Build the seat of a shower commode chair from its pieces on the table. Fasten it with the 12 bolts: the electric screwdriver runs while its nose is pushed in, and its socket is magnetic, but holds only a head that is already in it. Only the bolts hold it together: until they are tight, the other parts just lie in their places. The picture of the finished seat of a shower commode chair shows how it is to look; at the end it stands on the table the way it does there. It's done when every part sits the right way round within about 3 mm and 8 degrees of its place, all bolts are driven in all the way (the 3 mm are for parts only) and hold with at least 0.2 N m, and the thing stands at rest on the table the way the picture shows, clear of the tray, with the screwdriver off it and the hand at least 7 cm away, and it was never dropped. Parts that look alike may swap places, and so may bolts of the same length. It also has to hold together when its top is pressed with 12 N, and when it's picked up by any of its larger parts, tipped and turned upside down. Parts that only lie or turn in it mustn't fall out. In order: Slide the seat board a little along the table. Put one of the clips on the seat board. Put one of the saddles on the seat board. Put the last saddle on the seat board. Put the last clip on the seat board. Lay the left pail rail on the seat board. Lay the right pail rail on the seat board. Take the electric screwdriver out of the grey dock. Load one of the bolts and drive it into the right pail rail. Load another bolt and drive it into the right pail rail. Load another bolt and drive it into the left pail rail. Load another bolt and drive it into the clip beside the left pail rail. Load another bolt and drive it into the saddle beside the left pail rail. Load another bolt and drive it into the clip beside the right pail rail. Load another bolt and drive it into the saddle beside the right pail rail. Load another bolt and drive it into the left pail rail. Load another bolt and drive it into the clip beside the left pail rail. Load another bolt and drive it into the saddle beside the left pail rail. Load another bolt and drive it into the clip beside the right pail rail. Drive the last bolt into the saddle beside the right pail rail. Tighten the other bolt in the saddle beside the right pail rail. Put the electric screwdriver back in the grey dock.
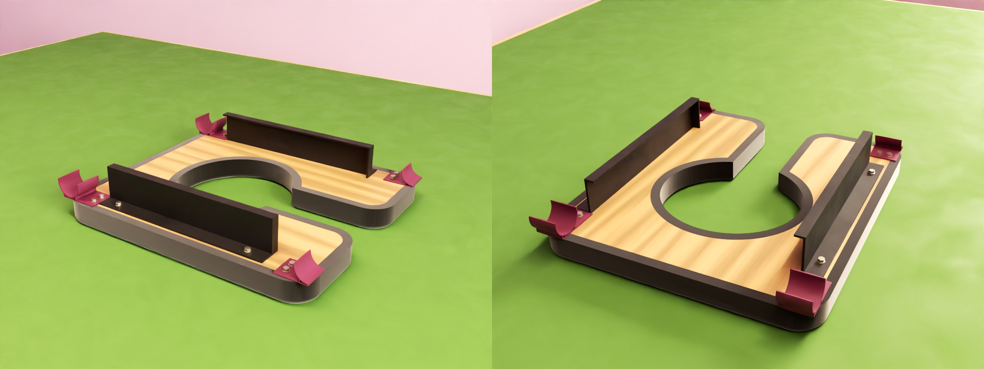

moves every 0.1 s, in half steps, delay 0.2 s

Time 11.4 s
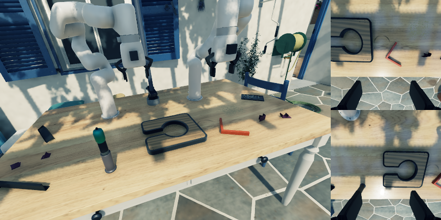C527 R461547422500600500596500528089e373483482 L559548417500600500596500529089e592497517

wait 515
R504500502500504500500 L508500501500498500500
R508500505500510500500 L520500504500494500500
R517502510500522500500 L539506508500488500500
R525506515500534500497 L555512510500482500460
R532520520500542500500 L573522512500476500460
R534534520500548500500 L583532513500472500460
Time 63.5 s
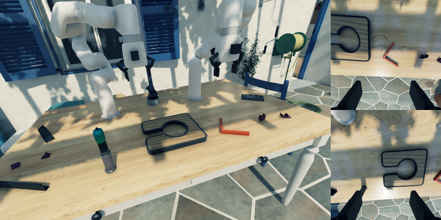C527 R464547424500600500599500513089e375483482 L566549418500600500593500537089e594497520

R536556524500550500500 L591544516500470500460
R536570524500548500500 L591550516500470500500e521516530
R534584522500548500500 L589554518500472500500
R534590520498548498500 L589554516500472500500
R532590520498546498500 L589552516500472500500
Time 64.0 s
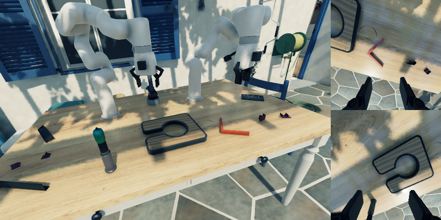C527 R475565430500600500593501463086e383482481 L592562423500600500578500562043e598501528

R532592520500546498500 L591554518500470500500
R534590520500546498500 L593554516500470500500
R534594520500546498500 L591554514500472500500
R534586522498546500500 L591554516498472498500
R538574522498550498500 L591556516498470498500
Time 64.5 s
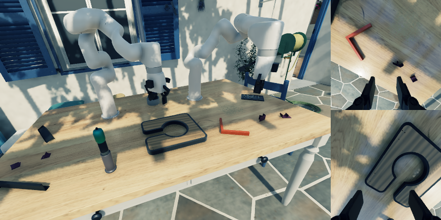C527 R484590435499600500568501427086e397482478 L617577427499600501559500581044e602504531

R540560525498550498500 L591554516500470500500
R536550522500548498500 L591554516500470500500
R532538522500538498500 L589552518500472498500
R523530513498530498500 L589550518500470498500
R513522509498518500500 L587542516498472500500
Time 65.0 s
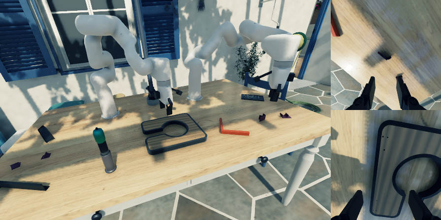C527 R493603441500600500535500406086e411485474 L639590431499600501537499593044e607510530

R506516505500508500500 L585536515498474500500
R502510500500502498500 L573530514500476498500
R500504500 L553524508500482498500
R500500500500500500500 L534516504500488498500
L516512502
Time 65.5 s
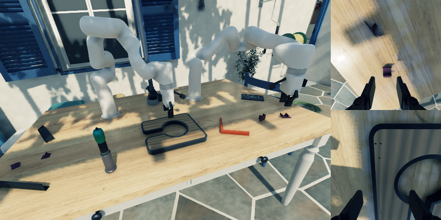C527 R494607442500600500526500404086e414486473 L660600435499600501513499599044e612517528

L502508498
L500504500
hold
hold
hold
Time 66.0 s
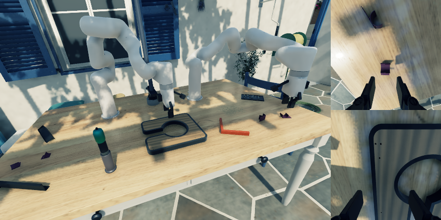C527 R494607442500600500526500404086e414486473 L661602435500600501512499599044e613518527

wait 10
R500502500
R500508500
R498514502
R498522502
R500528500
R500534502
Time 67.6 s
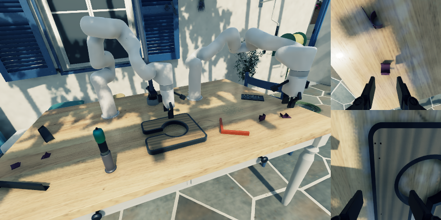C527 R494610442500600500526500404086e416486473 L661602435500600501512499599044e613518527

R500534502
R500528502
R498520500500500500460
R502510498500500500460
R500506498500500500460
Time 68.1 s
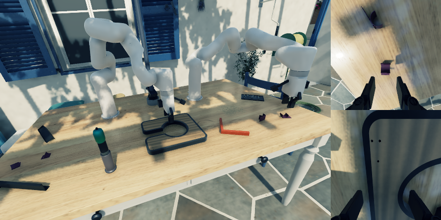C527 R494617443500600500526500404086e421489471 L661602435500600501512499599044e613518527

R500502500500500500460
R500500500500500500460
R500500502500500500490
R500500502500500500490
R500500502500500500490
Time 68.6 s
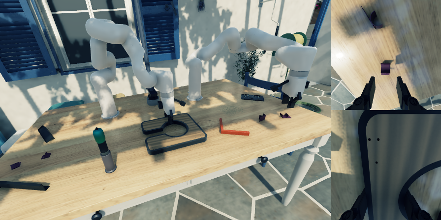C527 R494618442500600500526500404066e421489471 L661602435500600501512499599044e613518527

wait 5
R500500500
hold
hold
hold
R498500502
R496500504
R493500509
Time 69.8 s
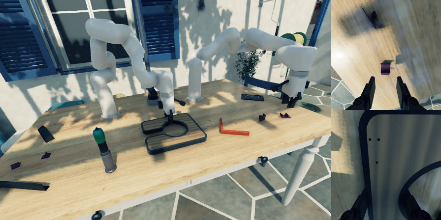C527 R494618443500600500527500404066e421489471 L661602435500600501512499599044e613518527

R488500515
R486500517
R484500514
R487500513
R491500509500502500518
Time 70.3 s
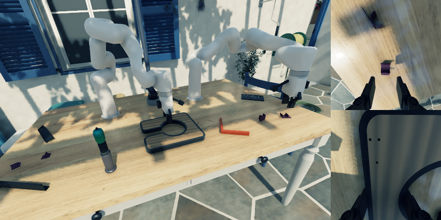C527 R491618446500600500527500404066e419488472 L661602435500600501512499599044e613518527

R495500506
hold
hold
hold
hold
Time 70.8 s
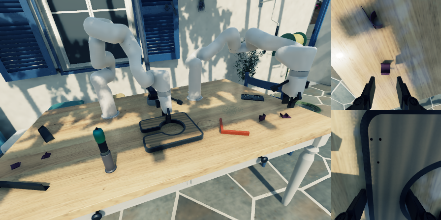C527 R491618447500600500527500404084e418488473 L661602435500600501512499599044e613518527

hold
R500500500
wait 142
R500498500
R500492500 L500508500
R500482500 L502516500
R500466500 L500530500498502500500
R498450498 L502540498
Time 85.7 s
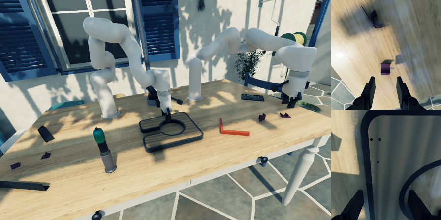C527 R490616447500600500526500404084e417487473 L661604435500600501512499599044e613519527

R489440491 L502550500498502500500
R476440481 L502552500498504500500
R458450465 L500546500
R443468453502498502460 L500534500
R430482444502498502460 L502520498
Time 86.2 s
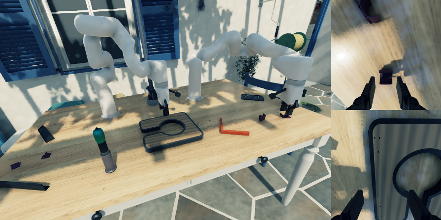C527 R484602441500600499527499404084e404483476 L661616435500600500515500599044e616524527

R422488439500498500460 L502514502
R415494434500498500461 L500508502
R411496434 L500502500500500500460
R412500438500498502500 L500500500500500500460
R412502442e464500502 L500500498500500500460
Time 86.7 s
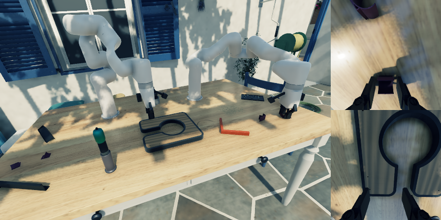C527 R464599426500600500528500404055e392482478 L661619435500600500515500599044e617526527

R410502442500498500500 L500500498500500500460
R408502443500498500500 L500500500
R411500450
R403500451500498502500
R403500453
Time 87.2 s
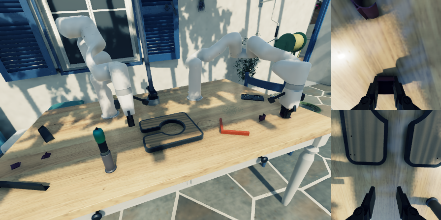C527 R437600410500600500530500405043e383482480 L662619435500600500515500599029e617526527

R400500455500498500500
R400500457
R402502461500498502500
R401502465
R401500469498498500500
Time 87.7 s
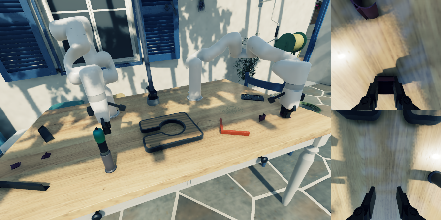C527 R413600399500600500532500405043e379482481 L662619435500600500515500599029e617526527

R397498470498498500500
R394498474
R398500477500498502500
R398500479
R396500480500498500500
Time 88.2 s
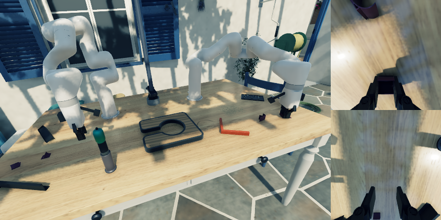C527 R385600392500600499534499406043e378482481 L662619435500600500515500599029e617526527

R391500482500498500500
R395506484
R397512487500498502500
R409524488
R417536489
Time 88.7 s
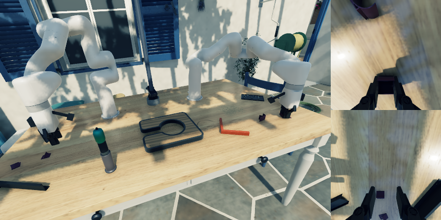C527 R355601387501600500536499407043e384482472 L662619435500600500515500599029e617526527

R437544491e556526410
R456542493
R476532497
R490522501
hold
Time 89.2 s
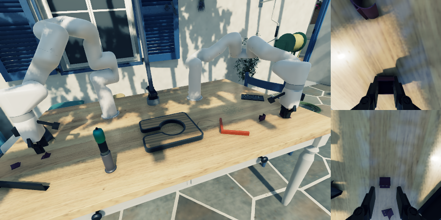C527 R342611385500600500536500407043e395488452 L661619435500600500515500599029e617526527

R502504500500498500500
hold
hold
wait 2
L500498500
L498490500
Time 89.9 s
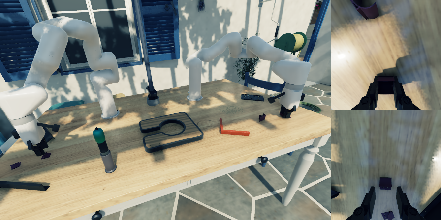C527 R342612385500600500537500407043e395488450 L662619435500600500515500599029e617526527

L496480500500498500500
L488462503500490498500
L477448506500482500500
L461436504500472500500
L445438508502462502500
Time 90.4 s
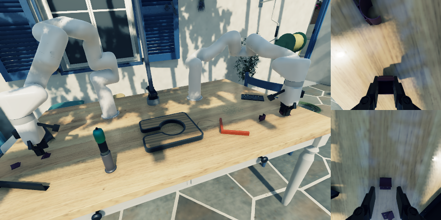C527 R342612385500600500537499407043e395488451 L658610436501600499505501600029e614521529

L432452511500452502500
L426468514500444502500
L416486513500440502500
L410494512500438500500e451446509
L410500516500436500500
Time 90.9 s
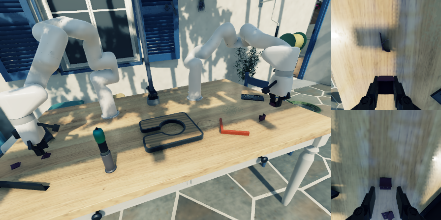C527 R342612385500600499537499407043e395488451 L638600439500600500456500590029e604507534

L412498512500438502500
L410500514500434502500
L408498514498434500500
L410498514498436500500
L412500516500436502500
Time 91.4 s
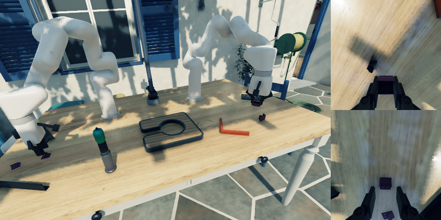C527 R342612385500600499537499407043e395488451 L616600442501600500416501555029e589494535

L412502516500436502500
L410502516500436502500
L410500514500436502500
L412500514500436502500
L408500516500436502500e485498525
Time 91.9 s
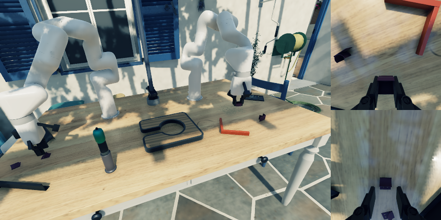C527 R342612385500600499537499407043e395488451 L592600446501600500400501497029e573486536

L410500516500436500500
L410500514500434500500
L410500512500436500500
L410500512500436502500
L408502514500436502500e493500505
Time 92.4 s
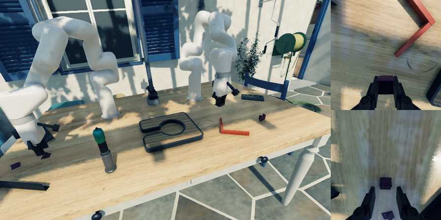C527 R342612385500600500537499407043e395488451 L565600450501600500423501436029e568485541

L412502514500436502500
L408500516500436500500
L408500516500434500500
L410502514500436502500
L412508512500436502500
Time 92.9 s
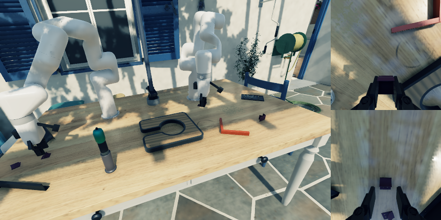C527 R342612385500600500537499407043e395488451 L543600454502600500467500405029e565484542

L412516512500438502500
L424526512500446502500
L439536509500456502500
L461538506500472500500
L477532504498484500500
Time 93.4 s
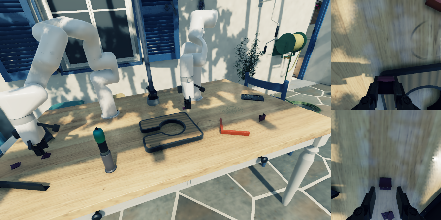C527 R342612385500600500537500407043e395488451 L522605457501600501519500402029e556482534

L490522499498492502500
L498516500
hold
hold
hold
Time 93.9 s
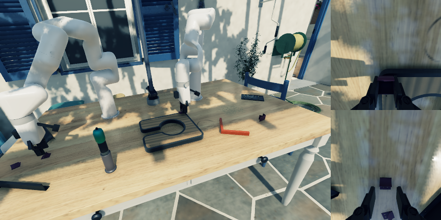C527 R342612385500600500537500407043e395488451 L519611458501600500526500404029e552482528

hold
L500500500
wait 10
L500504502
L502508502500500502500
L502508502
L500504498
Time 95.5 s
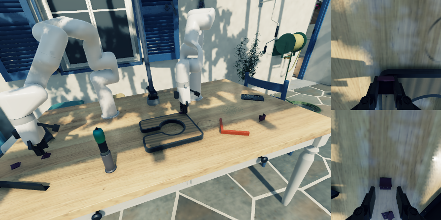C527 R342612385500600500537500407043e395488450 L519612458500600500526500404029e552482528

L500502500
hold
L500500500
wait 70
L500500500500500500515
L500500500500500500512
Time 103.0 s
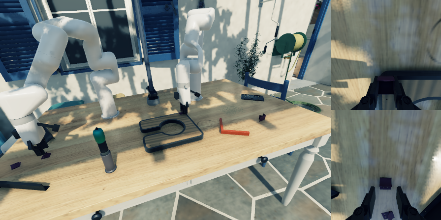C527 R342612385500600500537500407043e395488450 L519612458500600500526500404029e552481527

hold
hold
hold
R500502500 L500496500
R500506500500502500500 L500488500
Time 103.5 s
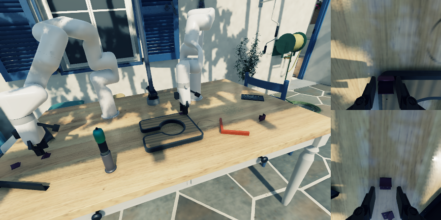C527 R342612385500600500537499407043e395488451 L519612458500600500526500404041e552481527

R502514500 L502476500
R502520502500502500500 L508464497
R502524502502504500500 L521454492502498498500e532504536
R500522502 L540454486502498496500
R502516498 L561466481503498494500
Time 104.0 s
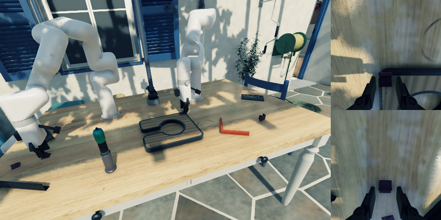C527 R342616386500600500535500406043e396490447 L521605457500600500527500404041e557482534

R500510502 L581478477503496494471
R502506502 L594488470503496494500
R500502500500500500460 L604496471505496492500
R498500502500502500460 L604498469503496490500
R500500500500500500460 L602500469503494490500
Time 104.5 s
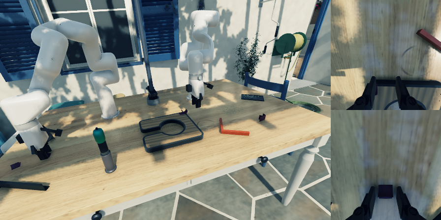C527 R342619386500600500534500406043e396491445 L543599451505600503530501404033e558483537

R500500500500500500463 L602502471503496492500
L604500471503496492500
L602498471501496492500
L602498469501496490500
L604502469503496490500
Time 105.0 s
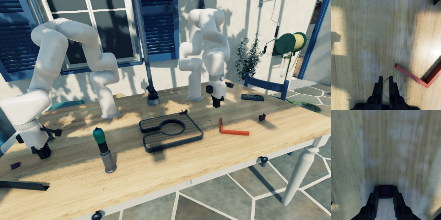C527 R342619386500600500534500406028e396491445 L571599443511599506534501406012e555482528

L602502469503496492500
L602500469501494492500
L602502467501496492500
L598508471501496492500
L596516472501496492500e488524422
